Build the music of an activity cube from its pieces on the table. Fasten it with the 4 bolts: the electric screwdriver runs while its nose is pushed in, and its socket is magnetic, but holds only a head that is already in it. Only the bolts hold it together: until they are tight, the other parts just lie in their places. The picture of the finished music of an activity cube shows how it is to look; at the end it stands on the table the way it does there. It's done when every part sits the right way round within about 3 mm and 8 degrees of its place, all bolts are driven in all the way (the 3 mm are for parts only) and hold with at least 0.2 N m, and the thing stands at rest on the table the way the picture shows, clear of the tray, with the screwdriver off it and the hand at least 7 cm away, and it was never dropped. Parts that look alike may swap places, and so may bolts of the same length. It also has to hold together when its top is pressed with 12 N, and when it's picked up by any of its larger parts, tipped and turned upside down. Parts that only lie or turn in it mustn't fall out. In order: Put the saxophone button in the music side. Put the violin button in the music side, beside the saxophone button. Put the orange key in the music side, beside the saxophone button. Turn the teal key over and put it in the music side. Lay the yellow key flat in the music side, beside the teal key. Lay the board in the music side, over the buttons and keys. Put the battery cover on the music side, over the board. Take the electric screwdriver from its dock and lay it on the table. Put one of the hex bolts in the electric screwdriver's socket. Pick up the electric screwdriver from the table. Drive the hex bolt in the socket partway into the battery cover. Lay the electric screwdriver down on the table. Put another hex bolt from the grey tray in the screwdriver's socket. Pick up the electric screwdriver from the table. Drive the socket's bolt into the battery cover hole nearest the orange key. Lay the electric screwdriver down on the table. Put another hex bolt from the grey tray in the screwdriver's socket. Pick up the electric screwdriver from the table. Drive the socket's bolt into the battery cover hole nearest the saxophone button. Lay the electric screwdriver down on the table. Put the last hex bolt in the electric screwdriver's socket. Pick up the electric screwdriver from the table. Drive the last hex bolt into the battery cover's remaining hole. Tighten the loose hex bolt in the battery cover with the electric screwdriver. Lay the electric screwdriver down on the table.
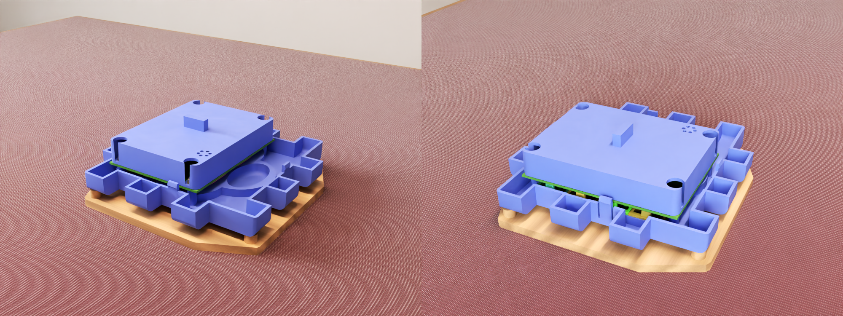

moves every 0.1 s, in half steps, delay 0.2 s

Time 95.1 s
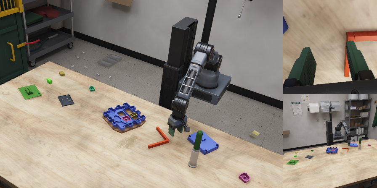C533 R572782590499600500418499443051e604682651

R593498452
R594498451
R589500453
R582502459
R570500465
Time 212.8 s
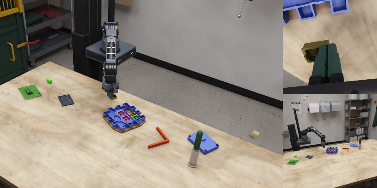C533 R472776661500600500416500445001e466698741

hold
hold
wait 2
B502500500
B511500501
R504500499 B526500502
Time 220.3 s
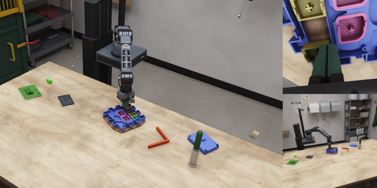C533 R497783648501600500417500444001e489701726

R500508500
R500508500
R500506500
R500506500
R500504500
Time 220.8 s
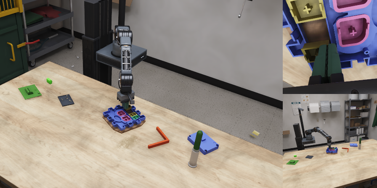C533 R497785648501600500417500444001e489703726

R500504500
R500504500
R500506500
R500508500
R500510500
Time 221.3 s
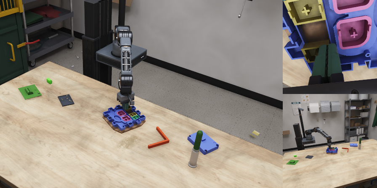C533 R497787648501600500417500444001e489703726

R500510500
R500510500
R500506500
R500504500
hold
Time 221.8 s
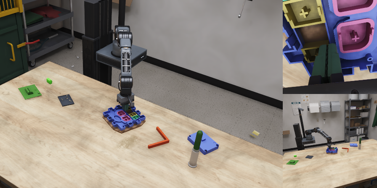C533 R497789648501600500417500444001e489705725

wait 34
R500500500500500500514
R500500500500500500507
hold
hold
hold
hold
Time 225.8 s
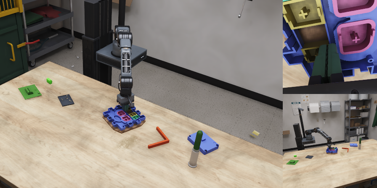C533 R497790648501600500417500444002e489705725

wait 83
R500498500
R500494500
R500488500
R500482500
R497478503501502498500
R491474507501508496500
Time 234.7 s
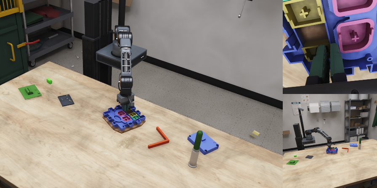C533 R497788648501600500417500444006e489705725

R478470514501516490540
R464472523502526482540
R453476532504536476540
R444482538506546472540
R439490540504550470534
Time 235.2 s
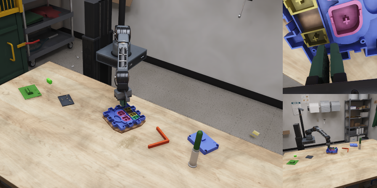C533 R493782650506600500413506451007e485696728

R437496539504552470500
R437498539504552470500
R437498539504552470500
R435498539504554472500
R436498537504554472500
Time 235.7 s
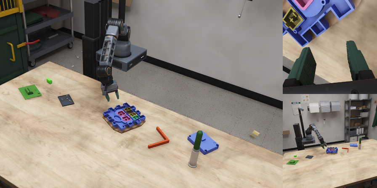C533 R476779661534594494406534498054e471686734

R437498539504556472500
R435496539504556472500
R434494536504556472500
R435496534504556472500
R433498534503556473500
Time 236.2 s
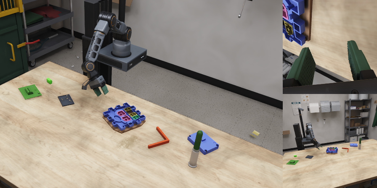C533 R458778672550582474430557544054e457679742

R432498535503556473500
R432498535504556472500
R432498535504558472500
R432498537503558473500
R430500537501558473500
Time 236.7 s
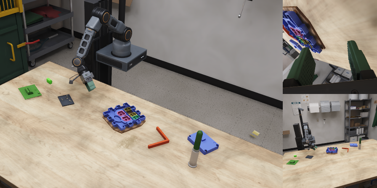C533 R440777681550570449479567571054e446677751

R428500536501558473500
R427500538501558473500
R425498537501560473500
R425498537501558473500
R425498539499560472500
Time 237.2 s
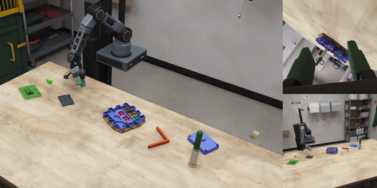C533 R421777691532560427536564568054e438676759

R426498540499560472500
R426498540499560472500
R426498540499560474500
R426500540499560474500
R426500542497560473500
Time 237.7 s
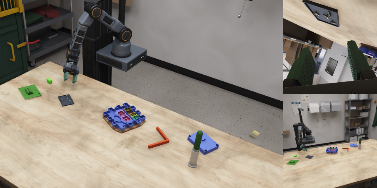C533 R400776702502555416582547533054e433675767

R425500543495560473500
R427500544495560473500
R428502542495560473500
R430508543494560475500
R434514542493556476500
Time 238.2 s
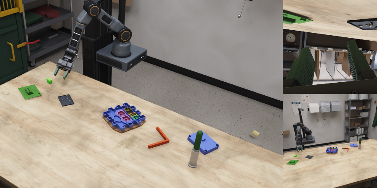C533 R380776714470556422595524481054e430674772

R442518537495550479500
R454518528498540482500
R468516518498526489500
R481510510498514495500
R492504506499506497500
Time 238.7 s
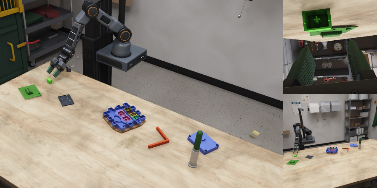C533 R364780724449561439578502437054e427676774

hold
hold
hold
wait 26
R501500498499500502500
R501502498496500505500
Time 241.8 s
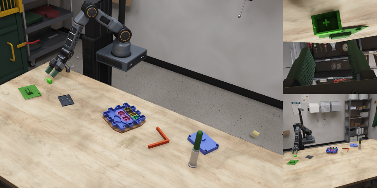C533 R361781726447562442574499432054e426677774

R501508498493500508500
R499516497490502509500
R499520497491502507500
R500522500494500504500
R500524500
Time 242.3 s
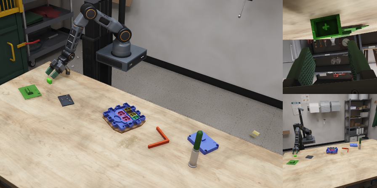C533 R361784725443555439573500432054e425680773

R500526500
R500524500
R502522501
R500516500
R500512500
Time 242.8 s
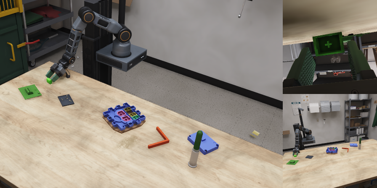C533 R361790725443554438573500432054e421686771

R500506500
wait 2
R500500500500500500460
R500500500500500500460
R500500500500500500460
hold
R500500500500500500460
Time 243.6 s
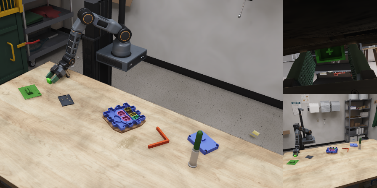C533 R361792725443554438573500432054e420688771

R500500500500500500490
R500500500500500500490
R500500500500500500490
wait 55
R500498500
R500494500
R500488500
R500484500501498503500
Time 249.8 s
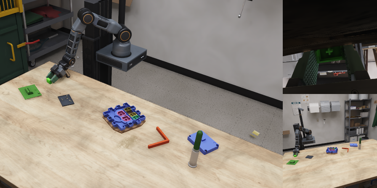C533 R361792725443554438573499432043e420688771

R503482499504492508500
R506482496506484513500
R506486494512474519500
R510494491518462528500
R510498489518454534500
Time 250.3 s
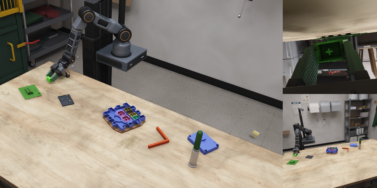C533 R362788725444552436577505437043e421685772

R512500489518452538500
R512500489520452539500
R515500488519452541500
R515500488518450540500
R515500488516450540500
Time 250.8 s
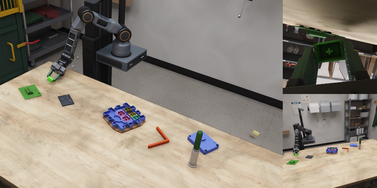C533 R364787722456549424588540475043e419686774

R514500490515452541500
R514502490514452543500
R514502490512452543500
R514502490512452543500
R514502490512452545500
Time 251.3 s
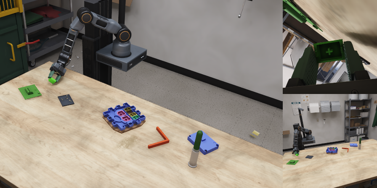C533 R368788719475548416566572521043e418689775

R514500490510452544500
R513502492509452541500
R513502492508452543500
R513502492506452542500
R514502490506450542500
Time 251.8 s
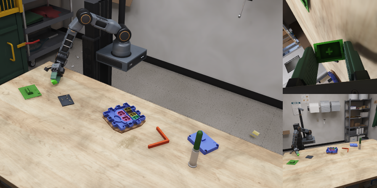C533 R372788716494550414515586549043e416691775

R513502492506450542500
R513502492504450542500
R515502495502450541500
R513502494503450539500
R513502492503450539500
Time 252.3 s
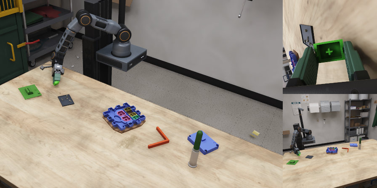C533 R376789714512556418458578546043e416692774

R513504492501448539500
R513504494499448538500
R513502494499448538500
R513502494500448536500
R513502494500448536500
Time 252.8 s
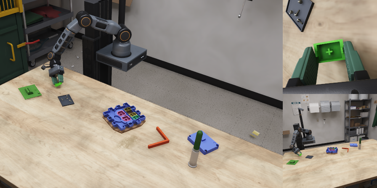C533 R379790712528564429417553516043e417694771

R512504496501448534500
R513504494499446532500
R511504493499444532500
R510502495499444532500
R510502495499448527500
